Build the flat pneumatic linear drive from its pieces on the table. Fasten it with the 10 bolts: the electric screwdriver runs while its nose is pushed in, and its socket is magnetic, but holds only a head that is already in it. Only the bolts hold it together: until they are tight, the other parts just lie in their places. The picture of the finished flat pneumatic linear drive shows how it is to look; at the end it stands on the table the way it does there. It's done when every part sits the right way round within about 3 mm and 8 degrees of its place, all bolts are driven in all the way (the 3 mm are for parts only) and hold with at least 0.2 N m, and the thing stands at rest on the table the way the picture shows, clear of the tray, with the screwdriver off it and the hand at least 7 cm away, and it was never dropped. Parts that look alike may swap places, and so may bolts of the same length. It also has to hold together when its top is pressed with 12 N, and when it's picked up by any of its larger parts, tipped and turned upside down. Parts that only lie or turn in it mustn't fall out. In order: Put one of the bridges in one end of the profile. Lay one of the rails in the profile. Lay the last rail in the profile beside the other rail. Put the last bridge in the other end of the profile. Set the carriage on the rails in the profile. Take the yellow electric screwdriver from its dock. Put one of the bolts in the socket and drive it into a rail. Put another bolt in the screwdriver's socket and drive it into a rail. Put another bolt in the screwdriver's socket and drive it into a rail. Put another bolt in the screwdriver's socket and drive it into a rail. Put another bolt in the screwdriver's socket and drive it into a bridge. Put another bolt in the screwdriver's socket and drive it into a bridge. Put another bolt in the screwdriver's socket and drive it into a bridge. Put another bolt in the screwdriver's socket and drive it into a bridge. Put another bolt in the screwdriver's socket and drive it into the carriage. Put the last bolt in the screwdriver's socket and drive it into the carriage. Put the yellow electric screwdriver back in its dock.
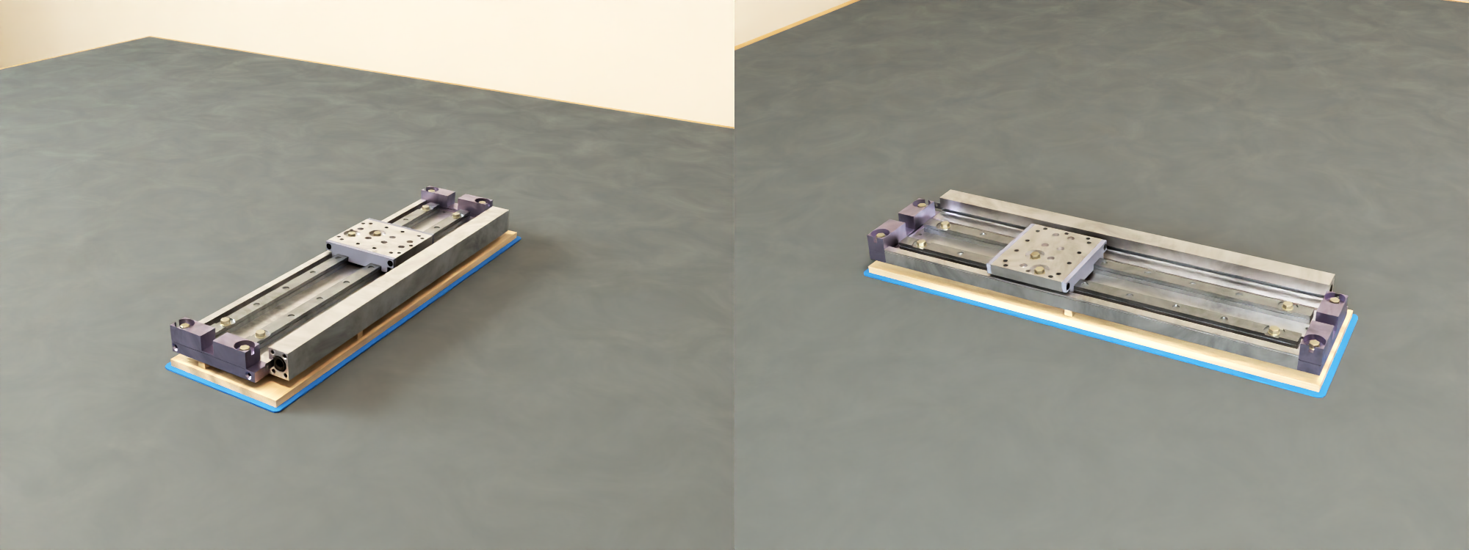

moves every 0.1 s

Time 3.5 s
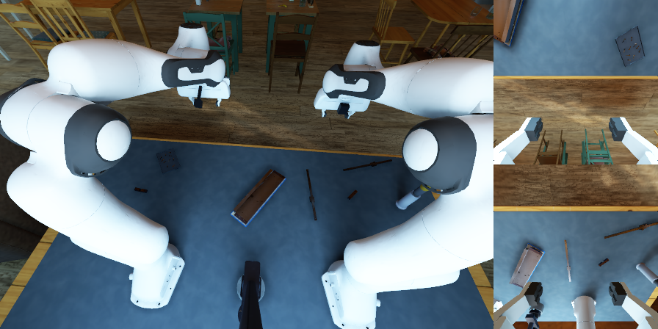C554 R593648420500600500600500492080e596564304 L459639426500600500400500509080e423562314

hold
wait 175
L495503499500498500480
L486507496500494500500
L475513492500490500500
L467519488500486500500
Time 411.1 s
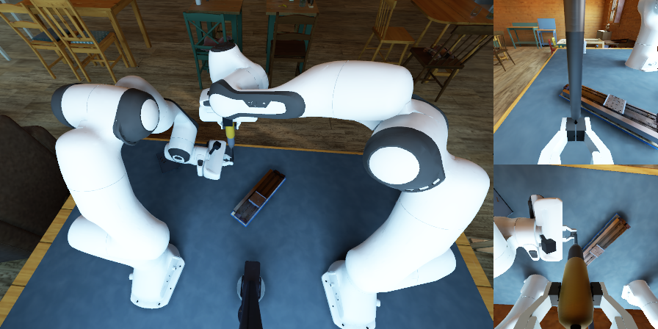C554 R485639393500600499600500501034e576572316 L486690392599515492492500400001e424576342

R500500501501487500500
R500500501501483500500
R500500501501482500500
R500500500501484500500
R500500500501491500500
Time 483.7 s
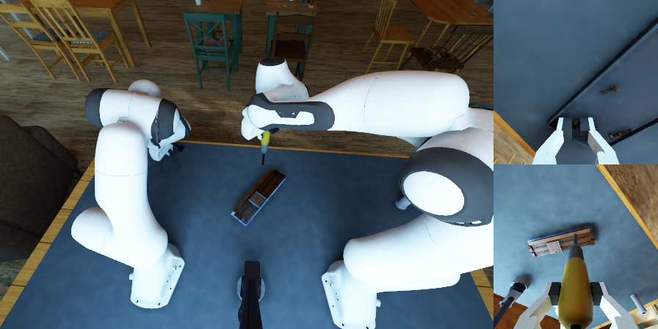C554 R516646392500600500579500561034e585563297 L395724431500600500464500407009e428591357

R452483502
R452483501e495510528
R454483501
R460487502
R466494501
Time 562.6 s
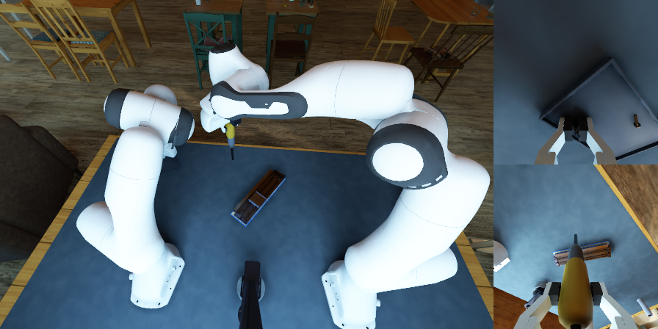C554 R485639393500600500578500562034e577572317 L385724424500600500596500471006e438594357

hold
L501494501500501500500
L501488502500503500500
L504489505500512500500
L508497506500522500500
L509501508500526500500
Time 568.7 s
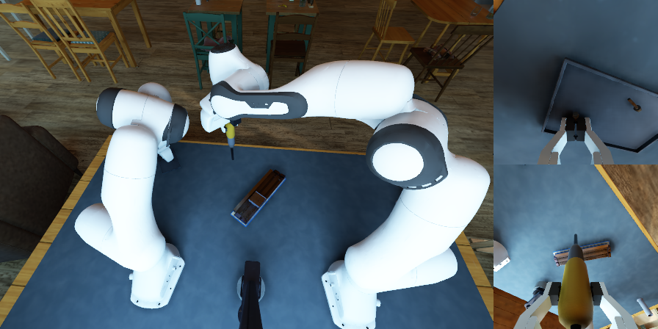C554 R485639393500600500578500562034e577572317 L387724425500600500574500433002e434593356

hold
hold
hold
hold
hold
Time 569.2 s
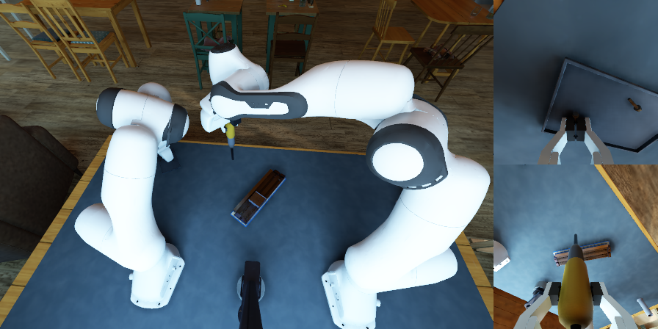C554 R485639393500600500578500562034e577572317 L387724425500600500574500433002e434593356

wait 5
L500498500
L500490499
L502481498
L510474496500503496500
L521472493499506491500
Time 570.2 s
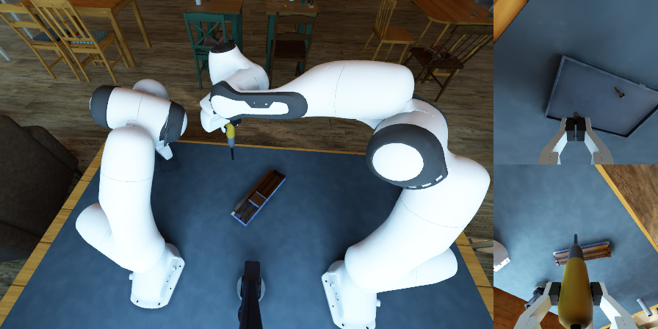C554 R485639393500600500578500562034e577572317 L388717424502600500573498432002e434587352

L534476489499510484500e489475478
L546483484500514479500
L551488481501515476500
L551490480502514475500
L551491481503513475500
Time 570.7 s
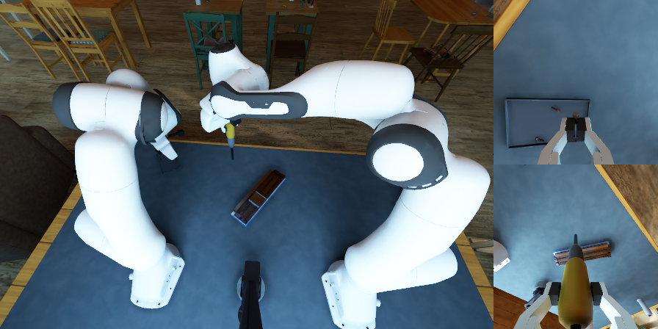C554 R485639393500600500578500562034e577572317 L411708415537593497550477417002e427576341

L551490482505513475500
L551489482506513475500
L551489481507512474500
L551490482508511474500
L551490483509510474500
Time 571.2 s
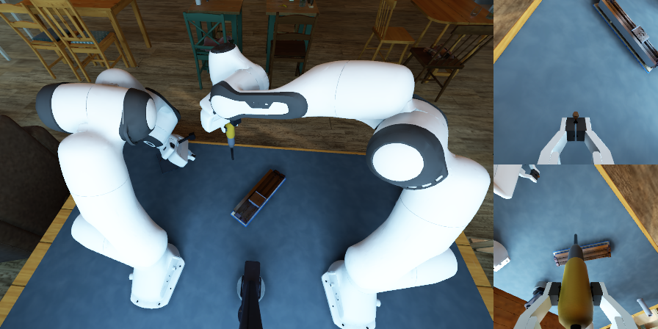C554 R485639393500600500578500562034e577572317 L439702406573568494517474405002e423573338

L550488483509509475500
L550488483510508474500
L550489483511506474500e506508510
L548491483511505475500
L543492486510504478500
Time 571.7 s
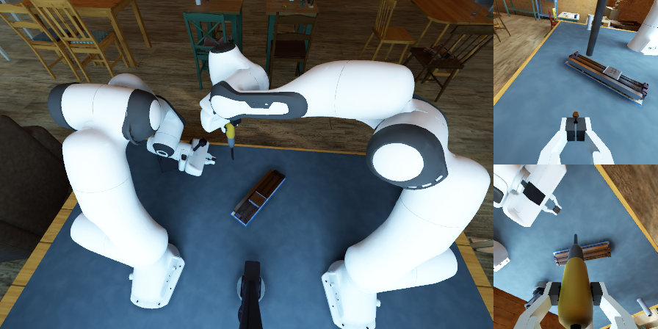C554 R485639393500600500578500562034e577572317 L466696397595531492495491401002e425576342

L537494489508502482500
L533496492505501489500
L530499495
L525500498
L518500499
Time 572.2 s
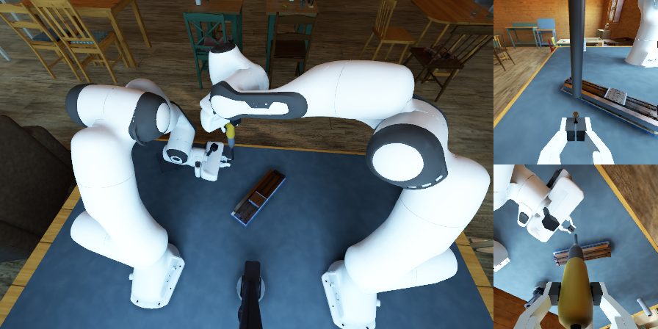C554 R485639393500600500578500562034e577572317 L483694393599515492491501400002e429579345

L509500500
L503500500
hold
hold
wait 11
L500498500
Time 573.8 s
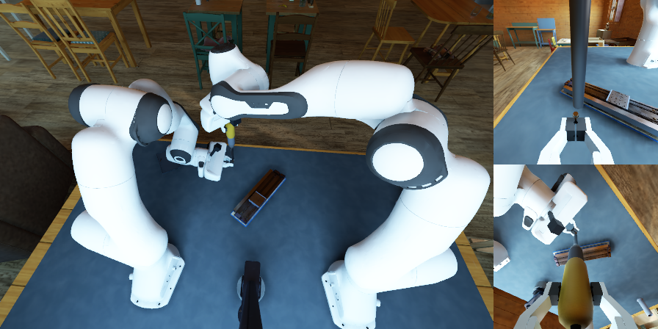C554 R485639393500600500578500562034e577572317 L485694393599515492492501400002e430579345

L500494499
L500493499
L500493499
L500495499
L500497500
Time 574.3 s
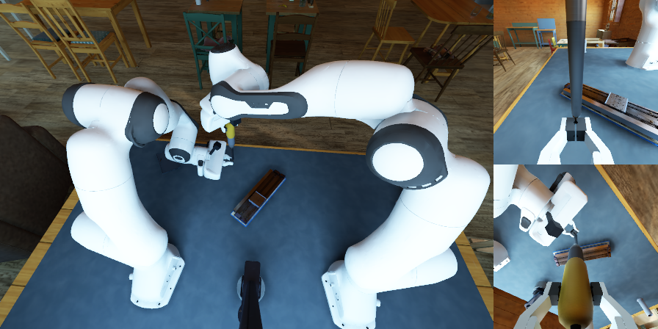C554 R485639393500600500578500562034e577572317 L485691393599515492492501400002e429577342

L500499500
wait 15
L500499499
L500499500
L500499501
L500499500
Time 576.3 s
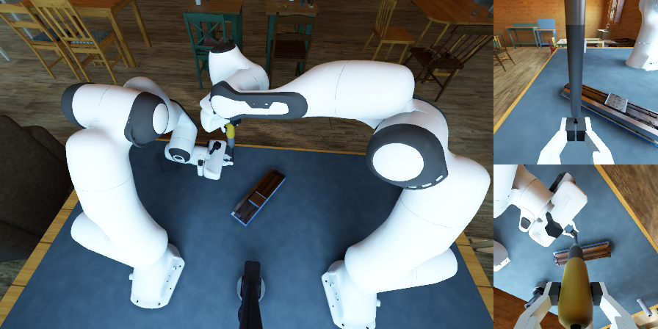C554 R485639393500600500578500562034e577572317 L485691393599515492492501400002e429577342

L499499499
L499499499
L500499499
hold
L501499500
hold
R500500500500500500500
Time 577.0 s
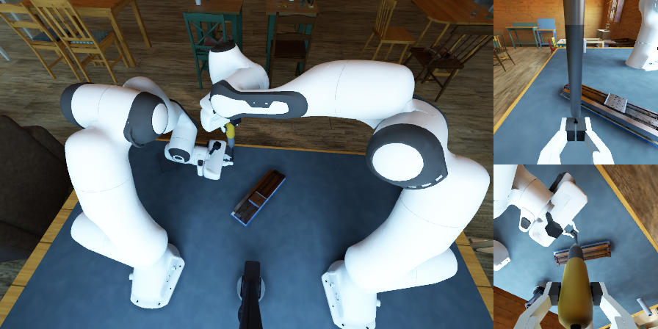C554 R485639393500600500578500562034e577572317 L485691392599515492492501400002e429577341

R500500500500506500500
R500500500500513500500
R500500499500518500500
R500500499500519500500
R500500499500518500500
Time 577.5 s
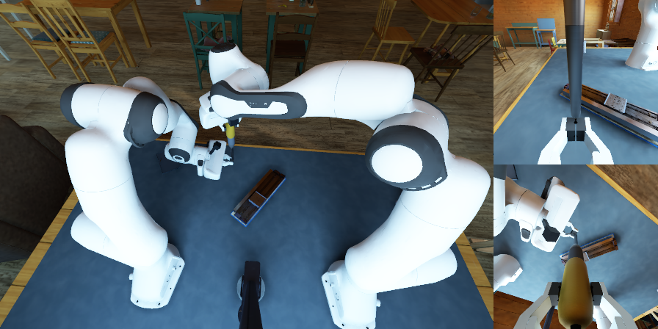C554 R485639393500600500591500541034e577572316 L486691392599515492492501400001e429577341

R500500500500518500500
R501500500500519500500
R501500500500519500500
R501500499500518500500
R500500499500518500500
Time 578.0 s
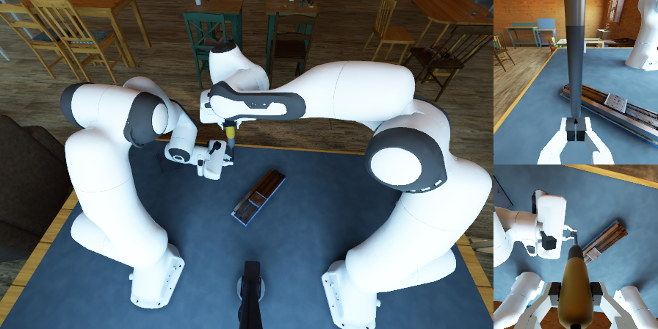C554 R485639393499600500600501507034e576571315 L486691392598515492492501400002e429577341

R500500499500519500500
R499500500499519500500
R500500501499518500500
R500500500499518500500
R500500499500518500500
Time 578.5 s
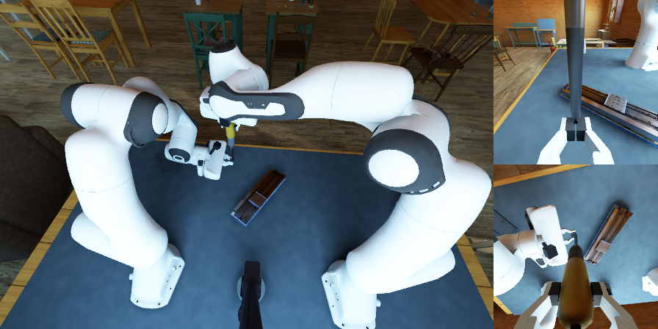C554 R485639393500600500596500471034e575571314 L486690392599515492492501400002e429576341

R500499499500518500500 L499500501
R500500499499511500500e502500502
R500500499499500500500 L499499500
R500500499499496500500 L500499500
hold
